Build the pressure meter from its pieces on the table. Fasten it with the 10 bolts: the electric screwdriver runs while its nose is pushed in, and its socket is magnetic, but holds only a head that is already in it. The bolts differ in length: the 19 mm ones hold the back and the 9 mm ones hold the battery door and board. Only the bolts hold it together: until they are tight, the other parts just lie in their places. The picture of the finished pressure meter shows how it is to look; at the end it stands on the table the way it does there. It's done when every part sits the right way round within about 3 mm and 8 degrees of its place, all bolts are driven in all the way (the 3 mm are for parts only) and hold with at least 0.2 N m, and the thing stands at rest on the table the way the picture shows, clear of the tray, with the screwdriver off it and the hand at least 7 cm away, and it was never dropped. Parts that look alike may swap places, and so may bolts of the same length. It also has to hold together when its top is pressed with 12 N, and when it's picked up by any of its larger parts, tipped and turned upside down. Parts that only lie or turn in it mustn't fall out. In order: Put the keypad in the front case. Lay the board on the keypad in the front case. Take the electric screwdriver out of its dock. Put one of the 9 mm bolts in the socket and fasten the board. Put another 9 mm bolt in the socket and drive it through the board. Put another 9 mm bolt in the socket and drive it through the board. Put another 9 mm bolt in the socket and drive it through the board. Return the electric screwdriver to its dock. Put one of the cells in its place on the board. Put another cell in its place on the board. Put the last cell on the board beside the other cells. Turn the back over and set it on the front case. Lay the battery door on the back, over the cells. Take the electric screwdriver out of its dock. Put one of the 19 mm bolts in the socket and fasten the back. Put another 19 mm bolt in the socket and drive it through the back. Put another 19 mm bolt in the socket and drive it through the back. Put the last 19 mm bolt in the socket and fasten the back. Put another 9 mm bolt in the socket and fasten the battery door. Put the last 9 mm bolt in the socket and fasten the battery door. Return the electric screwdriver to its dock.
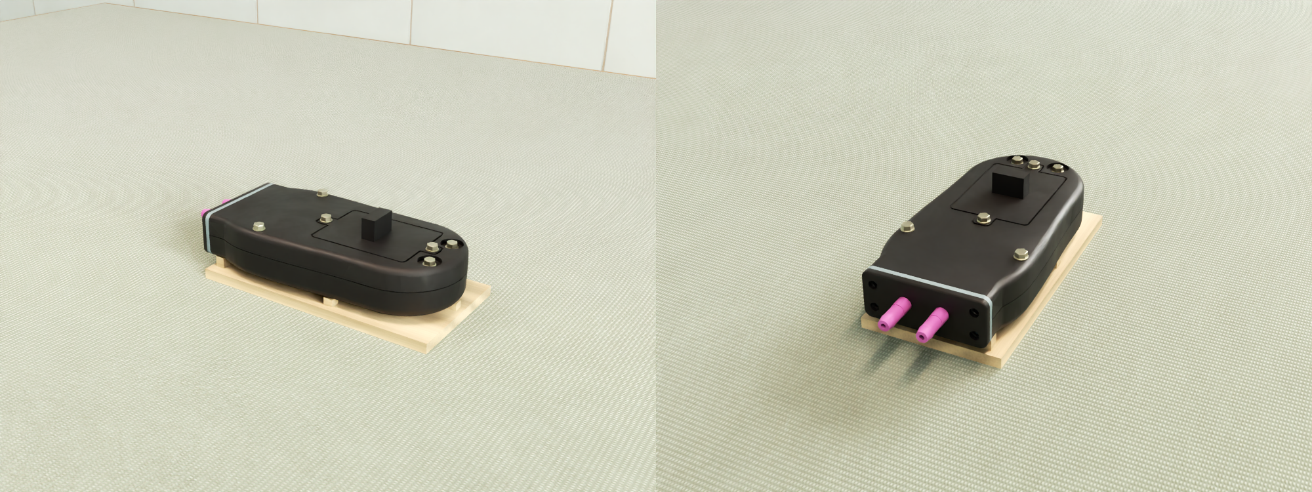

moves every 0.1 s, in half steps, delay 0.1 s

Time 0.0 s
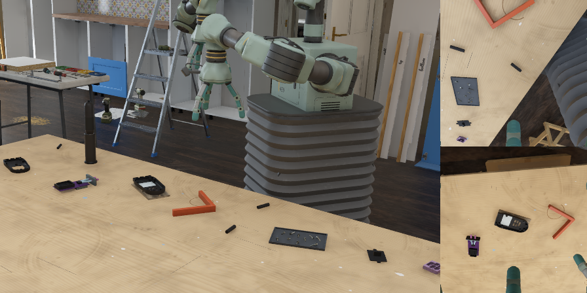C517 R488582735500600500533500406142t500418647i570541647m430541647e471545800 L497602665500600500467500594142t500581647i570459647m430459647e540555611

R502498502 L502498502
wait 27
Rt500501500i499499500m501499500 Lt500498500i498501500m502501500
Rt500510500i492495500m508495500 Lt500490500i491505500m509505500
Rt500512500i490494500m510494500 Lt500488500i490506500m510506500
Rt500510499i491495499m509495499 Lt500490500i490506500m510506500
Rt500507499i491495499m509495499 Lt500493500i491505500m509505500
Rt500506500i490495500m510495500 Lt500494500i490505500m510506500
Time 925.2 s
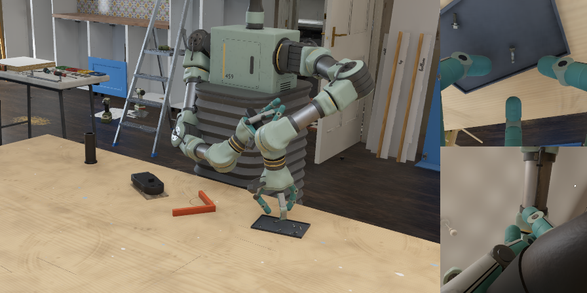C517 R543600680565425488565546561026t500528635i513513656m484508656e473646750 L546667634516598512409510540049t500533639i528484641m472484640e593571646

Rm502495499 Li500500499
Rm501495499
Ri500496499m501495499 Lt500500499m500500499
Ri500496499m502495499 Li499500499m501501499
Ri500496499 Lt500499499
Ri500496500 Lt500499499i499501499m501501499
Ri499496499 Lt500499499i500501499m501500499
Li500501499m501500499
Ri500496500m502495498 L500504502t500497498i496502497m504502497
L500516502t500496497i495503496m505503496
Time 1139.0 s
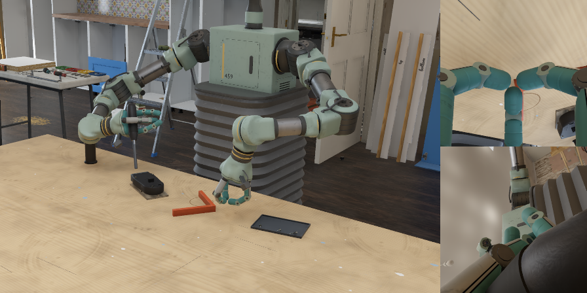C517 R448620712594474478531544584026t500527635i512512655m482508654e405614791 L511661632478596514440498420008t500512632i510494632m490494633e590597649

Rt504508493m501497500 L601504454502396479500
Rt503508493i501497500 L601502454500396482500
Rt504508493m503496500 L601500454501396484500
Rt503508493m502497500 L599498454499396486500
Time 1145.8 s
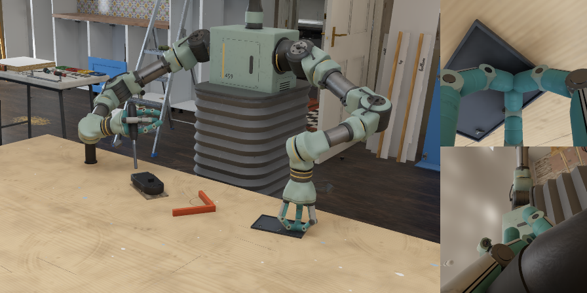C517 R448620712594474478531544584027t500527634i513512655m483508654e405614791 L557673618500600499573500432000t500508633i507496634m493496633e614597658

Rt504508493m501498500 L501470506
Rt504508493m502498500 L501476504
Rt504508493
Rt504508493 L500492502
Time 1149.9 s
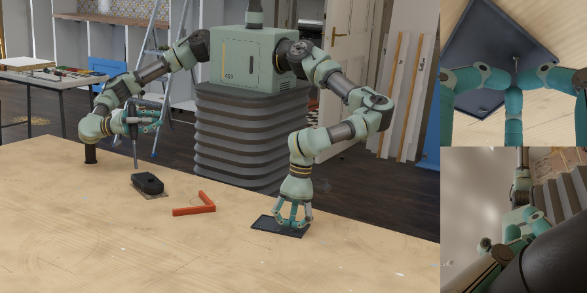C517 R448620712594474478531544584025t500527635i513512655m486507655e405614791 L552672617490599497572505431008t500512632i510494633m490494633e614598659

Rt504508493m502496499 L498518500
Rt504508493 L500512502
Rt504508493
Rt504508493i500496500
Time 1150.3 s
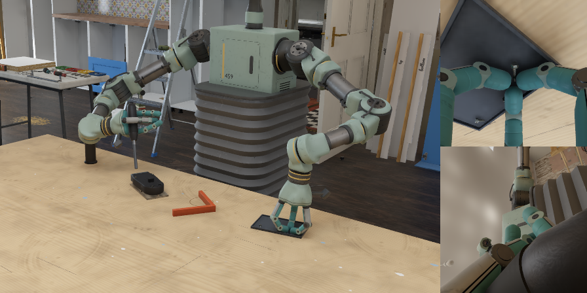C517 R448620712594474478531544584025t500527635i513512655m486507655e405614791 L552675617490599497572505431007t500512632i510494632m490494633e613600659

Rt504508493 Lt500500501
Rt504508493m502496500 L500500502m501500500
Rt504508493i500496500 Lt500498499i498502498m504502497
Rt504508493m501496500 Lt500496498i494503497m507504495
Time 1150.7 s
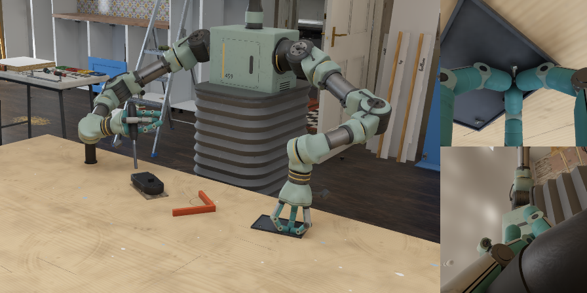C517 R448620712594474478531544584027t500527635i514513656m484509656e405614791 L552675617490599497572505431005t500511632i509495632m491494633e613600659

Rt504508493i501497500m504494498 Lt500495497i493504495m508505494
Rt504508493i499496500m507493498 Lt500496498i494503496
Rt504509493i497495499m508492497 Lt500499500i497501499m503501499
Rt504509493m502495499
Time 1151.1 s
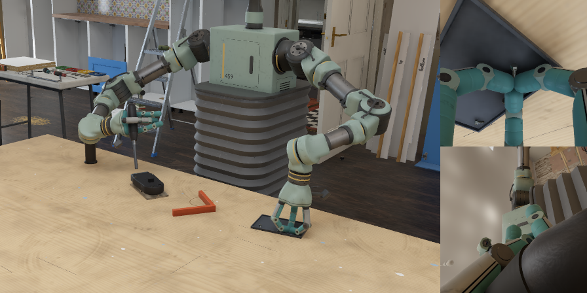C517 R448620712594474478531544584026t500526636i515514656m486508656e405614791 L552675617490599497572505431001t500509631i507496631m493496631e613600659

Rt504510491i499496499m500495499
Rt504510491m499495499
Rt504510491i499495499
Rt504510492i498495499m499495498
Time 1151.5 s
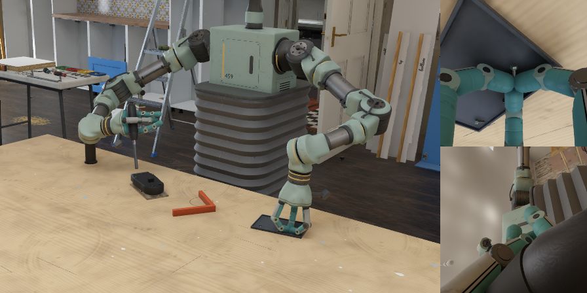C517 R448620712594474478531544584025t500526635i513513655m486509656e405614791 L552675617490599497572505431001t500509631i507496631m493496631e613600659

Rt504509492i498495499
Rt504510492m503492497
Rt504510491m498495499
Rt504509492m499495498
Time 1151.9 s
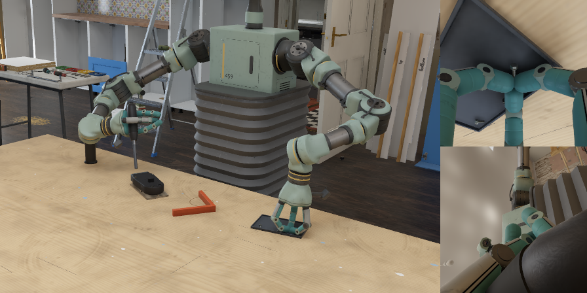C517 R448620712594474478531544584021t500526635i512512655m488505653e405614791 L552675617490599497572505431001t500509631i507496631m493496631e613600659

Rt504510491m498496499
Rt504509492
Rt504509492m496499501
Rt504509492m495499501
Rt504508493m495499501
Rt504508493i501497500m496499501
Rt504508493
Rt504508493m498498501
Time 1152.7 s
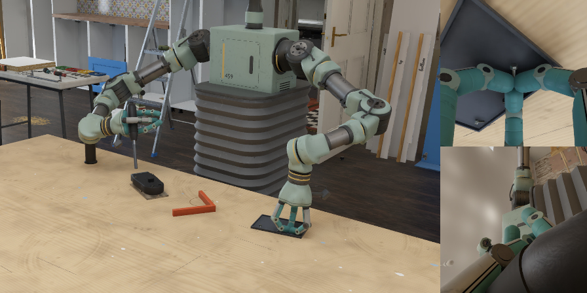C517 R448620712594474478531544584025t500527635i512512655m484508655e405614791 L552675617490599497572505431001t500509631i507496631m493496631e613600659

Rt504508493
Rt504508493m500497500 L500490502
Rt504508493m500498500 L502474502
Rt504508493i501497501 L499458504498504500500
Rt504508493m500497500 L495446507498512502500t500498499i497502498
Rt504508493i501497500 L486448513499526504500
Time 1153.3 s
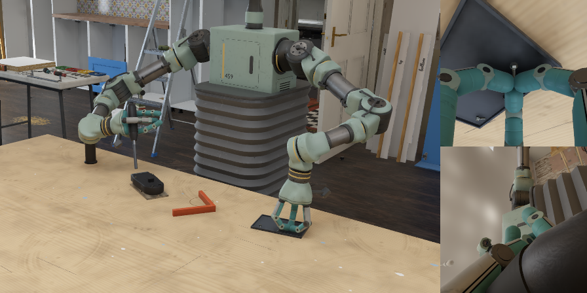C517 R448620712594474478531544584027t500527635i514513656m484508655e405614791 L551670617490599497571505429001t500509631i507496631m493496631e614598659

Rt504508493i502498500m500497500 L477462517501546506500
Rt504508493 L467472521502564510500m503502498
Rt504508493i500496500 L460482524502580512500
Rt504508493i498495499 L454484527501588514500
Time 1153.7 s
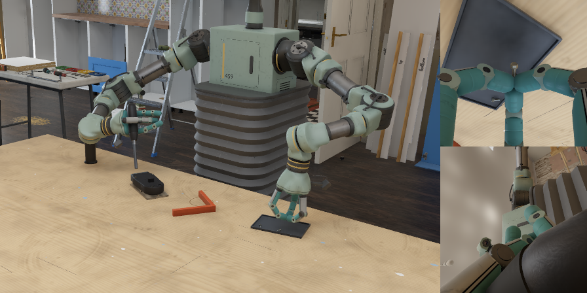C517 R448620712594474478531544584028t500527635i516514656m484509656e405614791 L547666620485599501548508413000t500509631i507496631m493496631e614596658

Rt504508493i498496499 L452486528499592515500
Rt504508493i497495499 L450486528497592517500
Rt504508493m501496500 L450488528496592519500
Rt504508493 L450488528494592522500
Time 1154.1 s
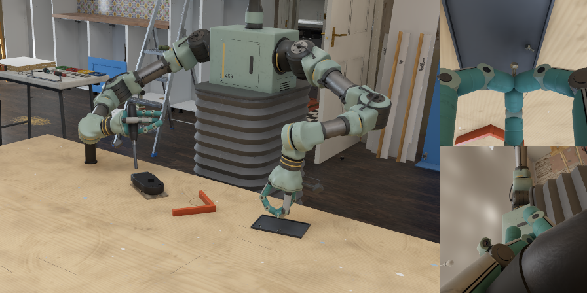C517 R448620712594474478531544584027t500527635i513513656m484509656e405614791 L540664623481598508507509401000t500509631i507496631m493496631e610596656

Rt504508493 L450490528492592524500
Rt504508493i500496499m500496500 L450488528491592524500
Rt504508493i499496499m502495499 L449486528491590526500
Rt504509493m503494499 L449484528489590529500
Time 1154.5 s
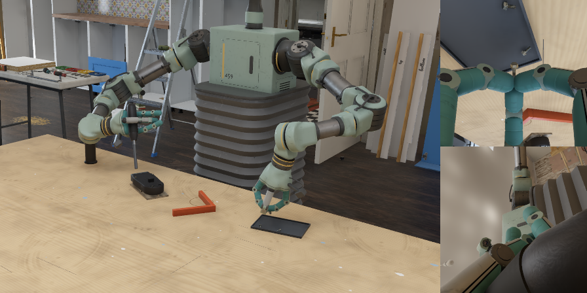C517 R448620712594474478531544584028t500527635i513512655m481511657e405614791 L533663627475595515459504409000t500509631i507496631m493496631e607596654

Rt504509493 L449486530488588531500
Rt504510491m503494499 L449488528486588533500
Rt504510491m502494499 L452488526484588534500
R507492495500500502500t504510491 L452490526483588536500
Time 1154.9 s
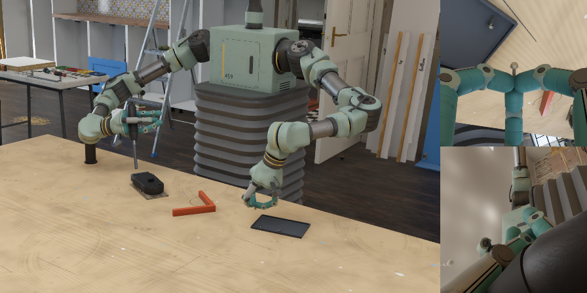C517 R448620712594474478531544584025t500525637i512512655m483510656e405614791 L524661632469592523423489437000t500509631i507496631m493496631e603597653

R517486484504500501500t504510492 L452488528483586536500
R530476468506500501500t504509492m502493498 L453488530481584538500
R542468455510500500500t504510491 L453486532479584541500
R551462447512500500500t504510491 L453488532478582543500
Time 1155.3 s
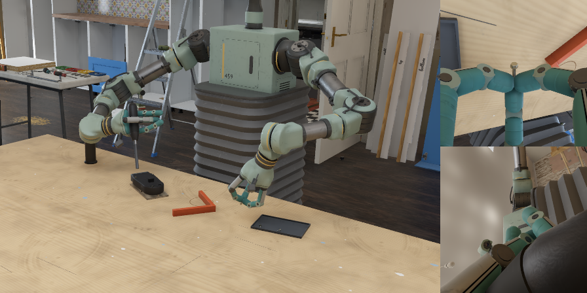C517 R450619709594475478531542585024t500526636i512512655m485508656e405614789 L517660636464588530407469479000t500509631i507496631m493496631e599598652

R554460444512500500500t504509492m501495498 L453488530478582543500
R554458444512502500500t504508493e503490455 L453488530476580545500
R554460443512502500500t504508493i501497500m499496499 L450488528474580546500
R552460443514502499500t504508493 L452486528473578548500
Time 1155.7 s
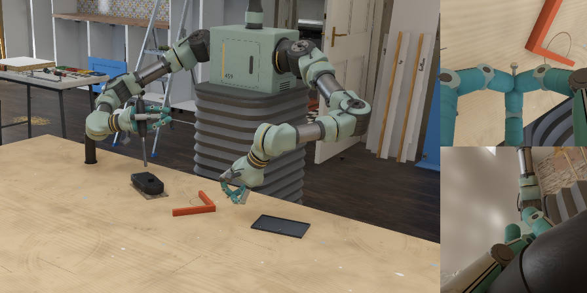C517 R458613700594475476531536588023t500527634i512512655m488506654e406613783 L509658640459583537417449523000t500509631i507496631m493496631e595600651

R554460444514500499500t504508493 L451488530473576550500
R554460444514500499500t504508493m498498501 L453488530472574552500
R556460442514500499500t504508493 L451490530472574552500
R556460442512500500500t504508493 L451490530470574553500
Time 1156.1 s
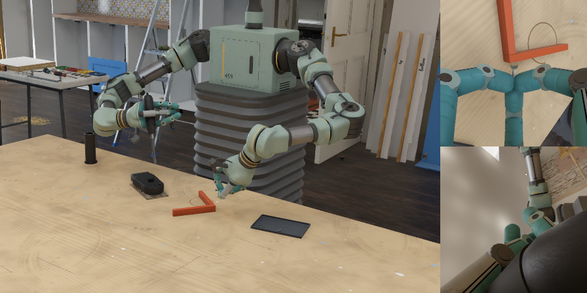C517 R466608691594476475532529590024t500527635i513512655m486507655e407612775 L502657644454577543449437559000t500509631i507496631m493496631e591602651

R554462441514502499500t504508493m500496499 L449490528470572555500
R552462441512502500500t504508493m500497500 L449490528468570557500
R552464441514502499500t504508493m500497500 L449490528467566560500
R552462443514500499500t504508493e518478437 L445488533467564560500
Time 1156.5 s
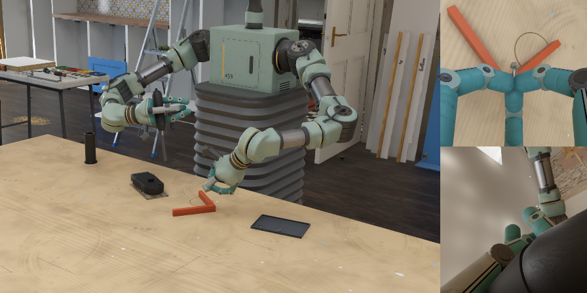C517 R474602681593477473532523592025t500527635i513512655m485507655e410610766 L494655649450571550494440580000t500509631i507496631m493496631e585605651

R554462443514500499500t504508493m500497500 L441486542468562557500
R551472449512500500500t504508493 L435484554473552548500
R541486459t504508493m500496499 L433482564482534532500
R531508471506502501500t504508493 L439482565
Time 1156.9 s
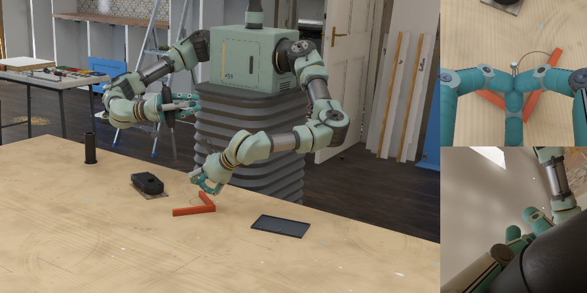C517 R482598672593478472532516593026t500527635i513512655m484509656e413608758 L485654655447564555535458584000t500509631i507496631m493496631e579608652

R521522482t504508493m499496499 L450482559
R513526491t504508493i501497501m499496500 L466486543
R507518496t504508493 L479490527
R502508500500500502500t504508493
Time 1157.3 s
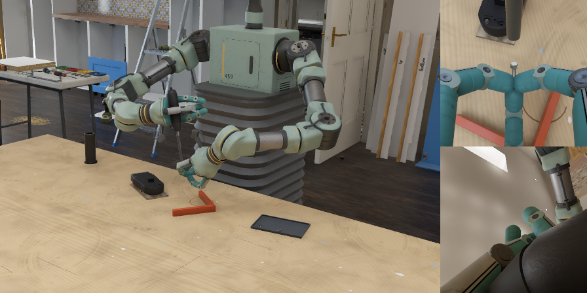C517 R485601669593478471533514593027t500527635i514513656m484508656e416610755 L477652663446563556541462583000t500509631i507496631m493496631e576610652

Rt504508493i501497500
Rt504508493i501497500 L501496504
Rt504508493m500496499
Rt504508493
Rt504508493m500496499
